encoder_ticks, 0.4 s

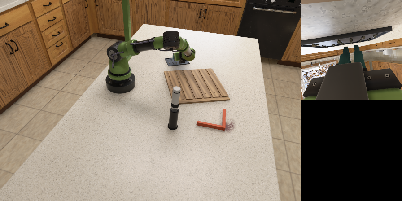R joints 11 64 55 107 5 42 57, 247 360 33, -48 69 -53, -82 -57 0, 14. Camera 465 -930 772, -22 72 -66, 95 30 1
2174,2782,2673,3262,2100,2529,2691,14

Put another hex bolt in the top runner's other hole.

2174,2797,2672,3273,2116,2492,2692,14
